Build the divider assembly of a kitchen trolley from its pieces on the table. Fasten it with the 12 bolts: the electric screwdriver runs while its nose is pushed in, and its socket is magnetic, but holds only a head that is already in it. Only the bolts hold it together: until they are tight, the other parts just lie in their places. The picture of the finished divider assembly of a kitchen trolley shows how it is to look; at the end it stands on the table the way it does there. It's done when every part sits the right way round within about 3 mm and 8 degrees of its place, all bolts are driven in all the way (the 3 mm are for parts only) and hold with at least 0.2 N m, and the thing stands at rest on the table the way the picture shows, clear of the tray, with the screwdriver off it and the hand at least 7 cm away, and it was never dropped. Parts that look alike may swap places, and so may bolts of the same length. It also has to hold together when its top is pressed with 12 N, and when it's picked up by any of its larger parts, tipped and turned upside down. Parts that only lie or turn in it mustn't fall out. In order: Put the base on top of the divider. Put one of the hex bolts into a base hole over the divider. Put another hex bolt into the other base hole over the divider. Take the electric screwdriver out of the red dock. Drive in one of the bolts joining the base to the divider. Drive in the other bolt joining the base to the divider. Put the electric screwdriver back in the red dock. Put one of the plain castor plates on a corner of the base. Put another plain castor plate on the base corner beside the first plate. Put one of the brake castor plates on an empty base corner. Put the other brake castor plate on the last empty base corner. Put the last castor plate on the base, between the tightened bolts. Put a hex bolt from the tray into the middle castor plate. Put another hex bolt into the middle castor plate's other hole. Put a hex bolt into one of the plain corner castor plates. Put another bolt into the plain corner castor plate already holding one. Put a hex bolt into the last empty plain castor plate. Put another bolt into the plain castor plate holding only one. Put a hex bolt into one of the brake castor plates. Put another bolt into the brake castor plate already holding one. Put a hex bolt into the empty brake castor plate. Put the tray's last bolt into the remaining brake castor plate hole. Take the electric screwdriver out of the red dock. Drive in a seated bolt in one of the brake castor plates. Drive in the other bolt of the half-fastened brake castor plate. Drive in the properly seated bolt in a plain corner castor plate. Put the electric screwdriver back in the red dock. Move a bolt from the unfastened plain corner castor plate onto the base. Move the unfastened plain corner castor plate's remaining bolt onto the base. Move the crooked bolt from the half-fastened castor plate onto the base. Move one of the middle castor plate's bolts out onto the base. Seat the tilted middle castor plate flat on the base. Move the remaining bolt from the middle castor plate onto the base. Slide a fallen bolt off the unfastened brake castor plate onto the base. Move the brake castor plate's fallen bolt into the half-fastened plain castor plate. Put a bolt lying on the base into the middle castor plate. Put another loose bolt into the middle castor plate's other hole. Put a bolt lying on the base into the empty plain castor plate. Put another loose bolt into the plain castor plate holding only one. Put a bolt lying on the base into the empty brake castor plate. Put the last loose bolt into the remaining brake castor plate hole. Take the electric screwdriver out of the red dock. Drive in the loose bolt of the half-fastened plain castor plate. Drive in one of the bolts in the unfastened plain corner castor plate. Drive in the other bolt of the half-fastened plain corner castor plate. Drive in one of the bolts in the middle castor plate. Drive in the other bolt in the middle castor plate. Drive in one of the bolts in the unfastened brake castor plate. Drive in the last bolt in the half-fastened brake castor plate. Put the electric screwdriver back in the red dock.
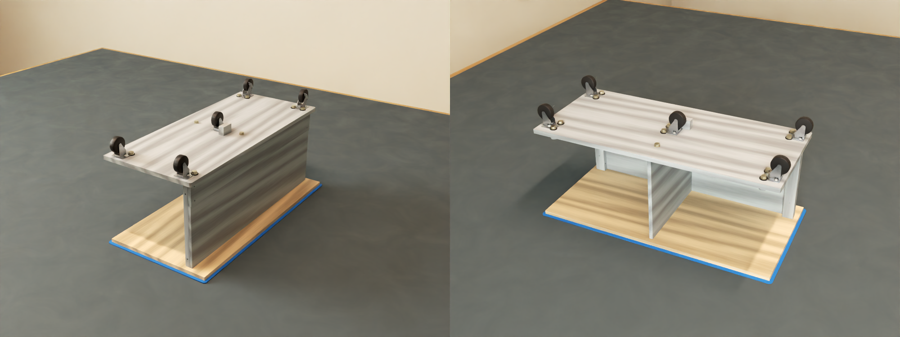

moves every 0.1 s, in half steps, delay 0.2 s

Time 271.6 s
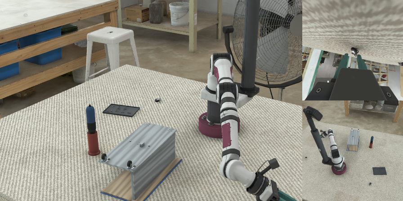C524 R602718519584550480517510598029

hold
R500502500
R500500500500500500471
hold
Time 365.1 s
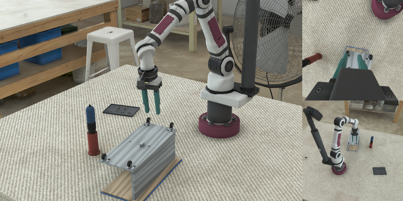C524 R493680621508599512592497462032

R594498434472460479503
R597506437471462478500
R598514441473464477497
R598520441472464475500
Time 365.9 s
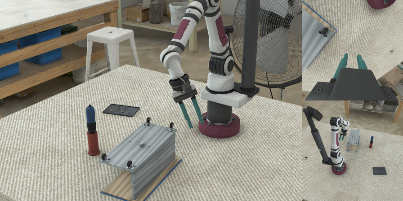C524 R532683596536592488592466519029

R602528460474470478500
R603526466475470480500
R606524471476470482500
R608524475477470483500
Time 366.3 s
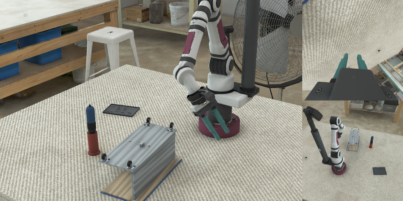C524 R554689588553583484579459546029

R609522481476470486500
R609522485476470486500
R607522489476472486500
R605522490478474485500
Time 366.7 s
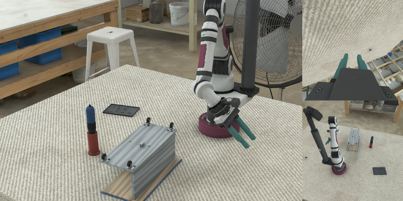C524 R577694583565575485561460568029

R605522495479476487500
R607524498477476488500
R606524504478478490500
R605526506478480490500
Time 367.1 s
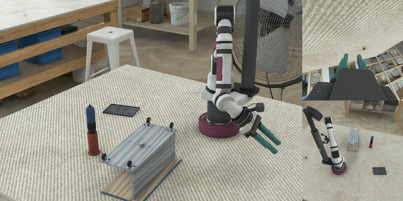C524 R599699582574566488543467584029

R606526508478480490500
R607524510475480489500
R605522513475482489500
R604524516476482491500
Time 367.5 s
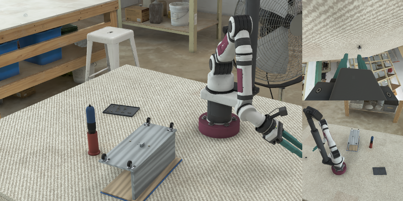C524 R622705584580559491527479594029

R595522517477484492500
R579516517478488494500
R556510514483492494500
R536508510490494494500
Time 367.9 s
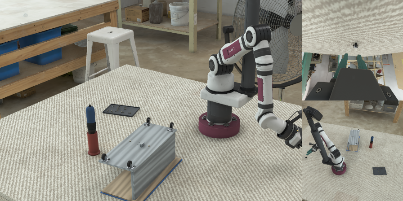C524 R643710588584553492514494599029

R519504505
hold
hold
hold
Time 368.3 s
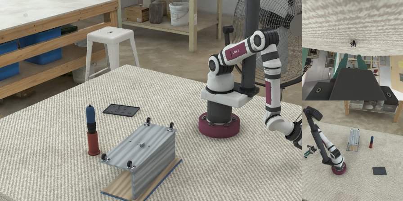C524 R650711589586550491510500600029

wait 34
R500502500
R500506500
R500514500498502501492
R500522500
R501528502500502500500
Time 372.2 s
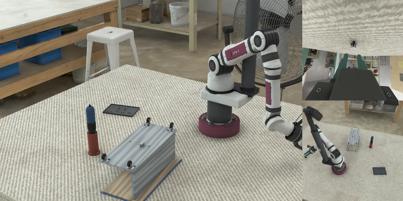C524 R650711589586550491510500599029

R500532500
R500532500
R500524500
R500516500
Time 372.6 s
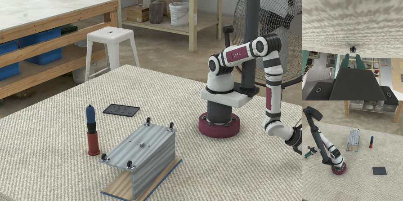C524 R650717589586550490511500599021

R498512501
hold
R500502500
R500500500500502500479
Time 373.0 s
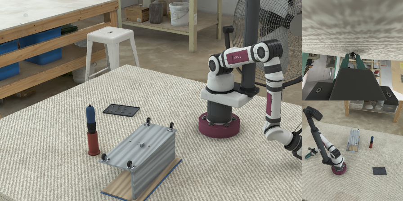C524 R650721589586550490511500599021

hold
hold
hold
hold
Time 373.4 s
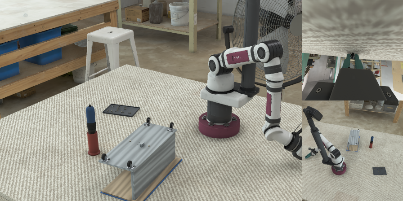C524 R650721589586550489512500599009

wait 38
R500498500
R500494500
R496486498
R488476495505498501500
R473468490510498501500
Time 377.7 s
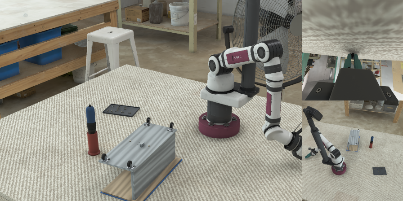C524 R650721589586550489512500599009

R453462486515498503500
R433462483519498505500
R416466482521498509500
R406470481523498512500
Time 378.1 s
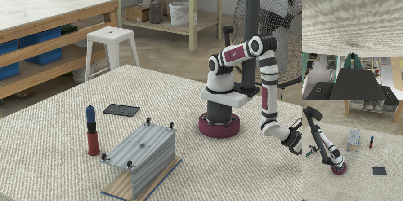C524 R644714588585552493512494599009

R399472482524500514500
R399472485523500517500
R398472487524498521500
R396474491525498523500
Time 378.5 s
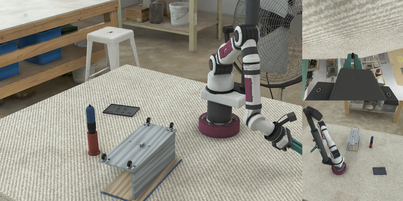C524 R624708583581558502512479597009

R395476494526500524500
R396476495526502529500
R393478499528504532500
R391480503529506534500
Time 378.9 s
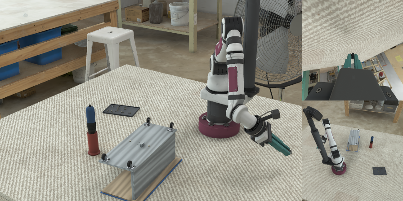C524 R602702581572569513517465592009

R389480504528506537500
R390478506528506541500
R389476511528508544500
R390474517526510545500
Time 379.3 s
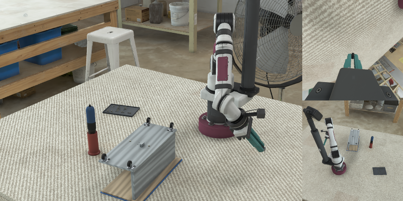C524 R579697581555580524530454584009

R392470521527510547500
R391468524528508549500
R391468528528510553500
R392468530527512554500
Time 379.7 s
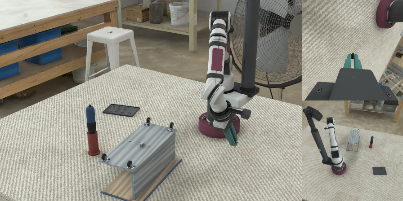C524 R556691583530588536551453572009

R391470531528512556500
R391474531530514556500
R390482533530518556500
R394492533530520556500
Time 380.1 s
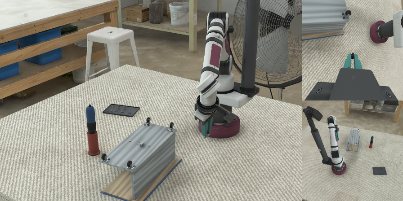C524 R533684589501586551573465558009

R403504533530520552500
R419516531527518547500
R441524525521514536500
R462524518514508524500
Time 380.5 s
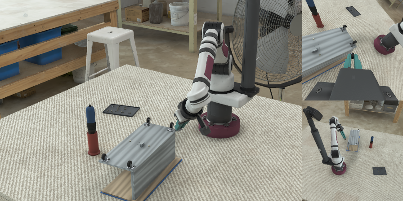C524 R511681595480570569590486541009

R480520509507504512500
R492514502
hold
hold
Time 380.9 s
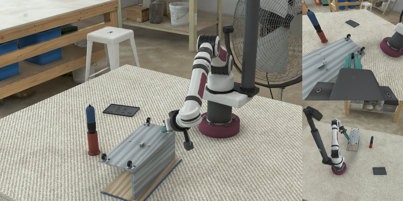C524 R502686599473557577595500532009

hold
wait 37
R500504500
R501508502
R501510502502500499500
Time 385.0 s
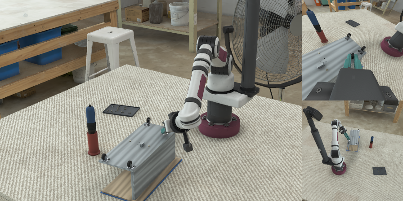C524 R502687599473557577595501532009

R500510500
R500508500
R500506500500500500514
R500502500500500500509
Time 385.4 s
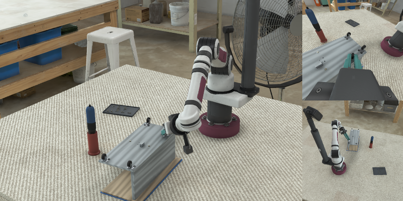C524 R502689599473557578595500532009

hold
hold
hold
R499498498
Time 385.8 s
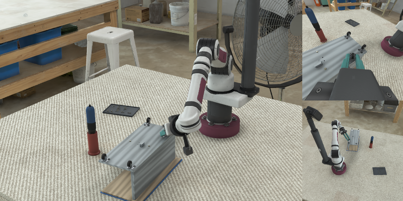C524 R502689599473557578595500532018

R501494497
R501486495
R502476492497500499504
R502472492494500497500
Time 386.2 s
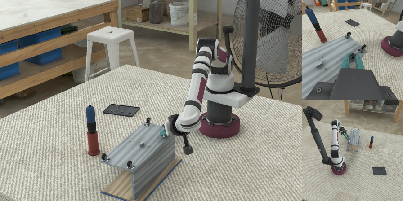C524 R502688599473557578595500532018

R500470496486498492500
R497476499476498486500
R495484503464500482500
R498494504452500477500
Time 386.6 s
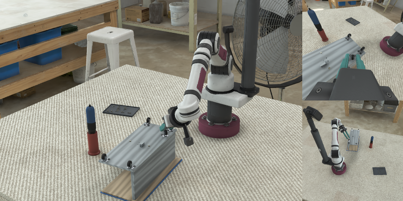C524 R502683598475564573594498533022

R502500503445502476500
R504502502440504477500
R504502500438504480500
R502502496443504485500
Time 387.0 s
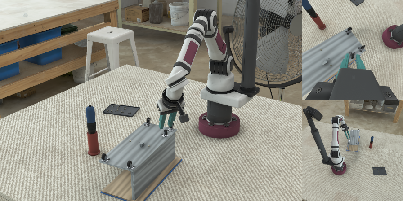C524 R502682599488588546594494534022

R501500497451506491500
R499498498463506496500
R499498498476504498500
R500498500487502498500
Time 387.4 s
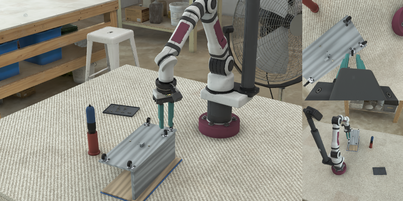C524 R502683598499600509594498533022

R500500500496502500500
hold
hold
hold
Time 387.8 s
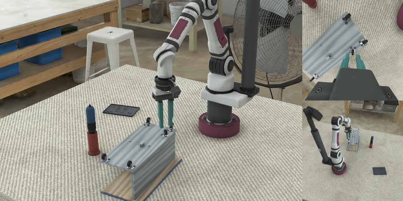C524 R502683598500600500595500531022

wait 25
R500502500500498500500
R500504500
R500510500500498500503
R500518500500496500500
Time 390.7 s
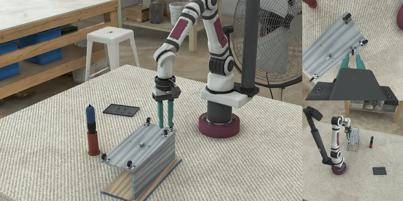C524 R502683598500600501595500532022

R503522501
R503522501497498499495
R500518500
R500512500
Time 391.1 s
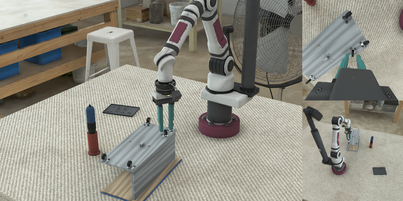C524 R502687598500600500594500534025

R500508500
hold
hold
R500500500500500500480
